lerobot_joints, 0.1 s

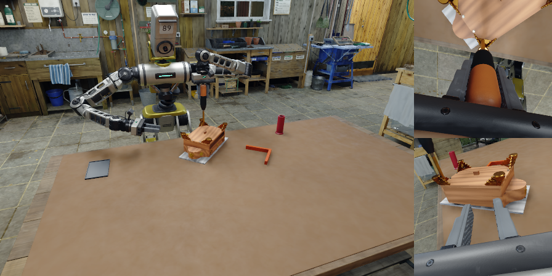R joints 24 62 -46 115 -38 32 -87, 399 -98 883, 26 95 -15, 96 -26 0, 30. L joints 96 46 -68 121 -72 110 79, 337 162 1013, 1 0 -100, 0 -100 0, 33. Torso joints 332. Base. Camera 1610 -195 1407, -86 25 -44, 29 96 0
{"right_j1.pos": 24.0, "right_j2.pos": 62.1, "right_j3.pos": -46.5, "right_j4.pos": 114.6, "right_j5.pos": -38.2, "right_j6.pos": 31.9, "right_j7.pos": -87.2, "right_grip.pos": 27, "left_j1.pos": 96.4, "left_j2.pos": 45.7, "left_j3.pos": -68.3, "left_j4.pos": 120.9, "left_j5.pos": -71.8, "left_j6.pos": 109.8, "left_j7.pos": 79.5, "left_grip.pos": 30, "t1.pos": 332.1, "forward.pos": 0.0, "left.pos": 0.0, "turn_left.pos": 0.0}

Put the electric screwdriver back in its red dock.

{"right_j1.pos": 24.2, "right_j2.pos": 62.0, "right_j3.pos": -46.6, "right_j4.pos": 114.5, "right_j5.pos": -38.3, "right_j6.pos": 31.9, "right_j7.pos": -87.0, "right_grip.pos": 27, "left_j1.pos": 95.7, "left_j2.pos": 46.0, "left_j3.pos": -68.6, "left_j4.pos": 121.3, "left_j5.pos": -72.3, "left_j6.pos": 109.2, "left_j7.pos": 79.1, "left_grip.pos": 0, "t1.pos": 331.6, "forward.pos": 0.1, "left.pos": 0.0, "turn_left.pos": 0.0}
